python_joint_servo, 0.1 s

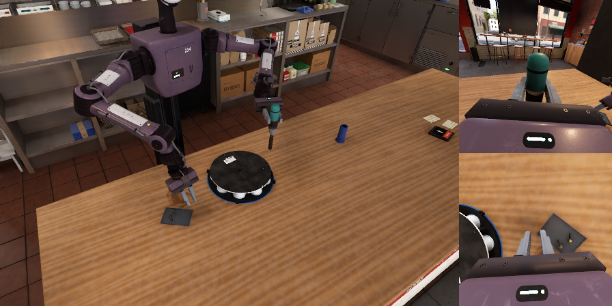R joints 93 60 -111 91 -53 -4 -51, 569 -334 78, 31 7 -95, -15 -98 -12, 19. L joints 79 51 -94 107 9 -19 -99, 655 39 317, 80 -59 -9, -59 -81 1, 36. Torso joints 698. Base. Camera 1197 -748 928, -55 54 -64, 70 71 0
right.servo_j([1.623, 1.052, -1.941, 1.580, -0.933, -0.068, -0.882])
right.gripper.move(0.019)
left.servo_j([1.373, 0.893, -1.644, 1.860, 0.150, -0.333, -1.723])
left.gripper.move(0.036)
torso.move(0.698)
base.move(0.000, 0.000, 0.000)

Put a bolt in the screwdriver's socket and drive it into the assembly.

right.servo_j([1.635, 0.954, -1.942, 1.429, -1.085, 0.028, -0.832])
right.gripper.move(0.016)
left.servo_j([1.374, 0.892, -1.644, 1.861, 0.151, -0.334, -1.723])
left.gripper.move(0.001)
